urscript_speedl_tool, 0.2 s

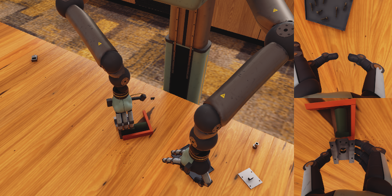R -96 838 753, 0 100 0, 27 0 -96, 52, tips 0 -35 145, 23 35 147, 0 34 147, -23 35 147. L 152 818 480, -2 100 6, 71 5 -70, 22, tips 0 21 129, 23 -102 129, 0 -19 131, -23 -103 129. Base. Camera 1679, 0 69 73, 100 0 0

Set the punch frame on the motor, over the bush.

speedl(in_tool([0.001, -0.001, 0.004, -0.02, -0.01, 0.00]), a=5) # right
rq_move(180) # right
set_thumb([0.000, 0.000, 0.000]) # right
set_index([0.000, 0.000, 0.000]) # right
set_middle([0.000, 0.000, 0.000]) # right
set_ring([0.000, 0.000, 0.000]) # right
speedl(in_tool([0.000, 0.000, 0.000, 0.00, 0.00, 0.00]), a=5) # left
rq_move(210) # left
set_thumb([0.000, 0.000, 0.000]) # left
set_index([0.000, 0.000, 0.000]) # left
set_middle([0.000, 0.000, 0.000]) # left
set_ring([0.000, 0.000, 0.000]) # left
set_base([0.000, 0.000, 0.00])
